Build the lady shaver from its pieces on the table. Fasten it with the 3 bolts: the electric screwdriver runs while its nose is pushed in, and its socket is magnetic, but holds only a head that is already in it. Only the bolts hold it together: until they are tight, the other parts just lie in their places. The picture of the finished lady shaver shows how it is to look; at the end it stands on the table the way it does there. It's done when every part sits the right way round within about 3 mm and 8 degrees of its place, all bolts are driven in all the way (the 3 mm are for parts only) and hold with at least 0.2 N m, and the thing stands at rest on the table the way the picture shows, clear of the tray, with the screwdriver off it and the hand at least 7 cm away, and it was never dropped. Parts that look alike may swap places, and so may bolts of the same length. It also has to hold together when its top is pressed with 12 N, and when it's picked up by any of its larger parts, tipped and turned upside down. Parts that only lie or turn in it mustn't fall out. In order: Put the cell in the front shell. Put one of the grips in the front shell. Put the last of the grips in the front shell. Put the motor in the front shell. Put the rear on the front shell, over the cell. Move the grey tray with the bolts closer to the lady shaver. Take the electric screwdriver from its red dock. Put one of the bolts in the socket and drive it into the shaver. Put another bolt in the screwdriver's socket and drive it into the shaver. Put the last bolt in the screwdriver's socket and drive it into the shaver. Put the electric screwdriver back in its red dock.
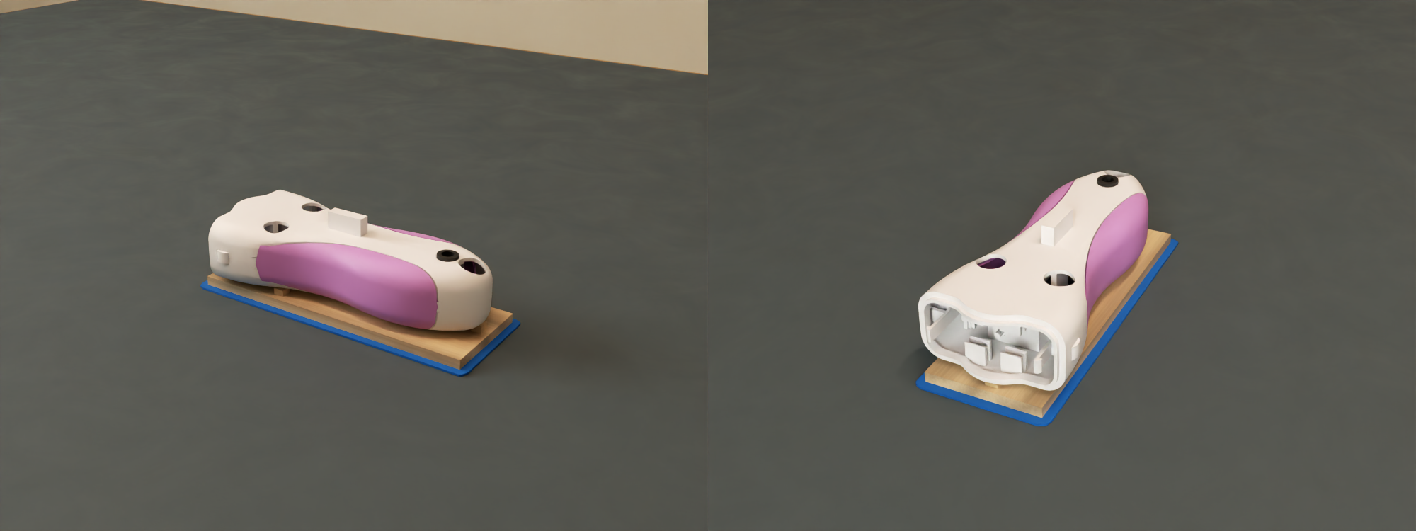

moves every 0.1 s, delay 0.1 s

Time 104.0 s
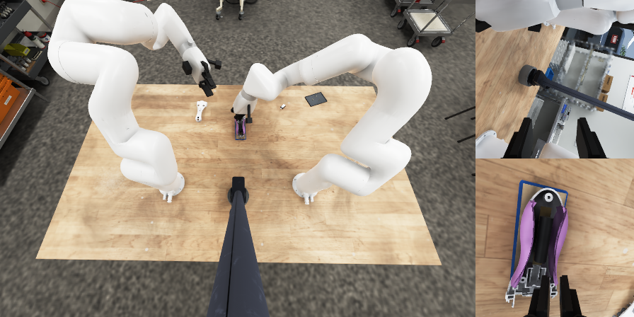C568 R502675379471596493405471486015e594565329 L472624376548534419536408484044e425565334

R521485493491533495500
R521488493490535494500e490482465
R522491495490537494500
R520494496491537495500
R520495496492537495500
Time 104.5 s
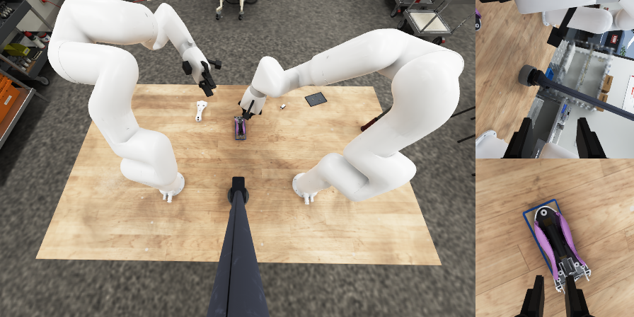C568 R514668376476597494415483550021e589556311 L472624376548534419536408484044e425565334

R518495498492535495500
R519496499492534495500
R519495501493534496500
R518495502494533496500
R518496503494535495500
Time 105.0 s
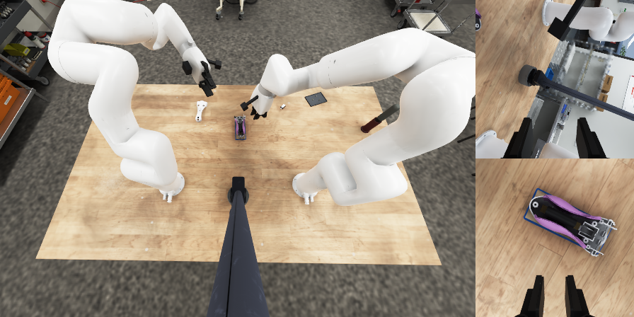C568 R524665375480598495465498594021e591554304 L472624376548534419536408484044e425565334

R517497504494535495500
R516498504495535496500
R517498506495535496500
R518499507495536496500
R518500509496536496500
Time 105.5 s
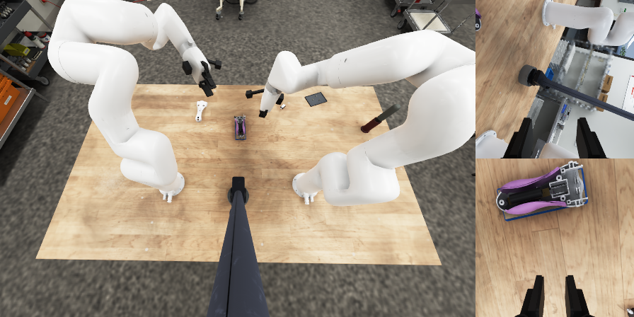C568 R534664378486599496531508595021e592554301 L472624376548534419536408484044e425565334

R518501510496536496500e497500499
R518500511496536496500
R518500512497536496500
R517502512497536496500
R517503514497537497500
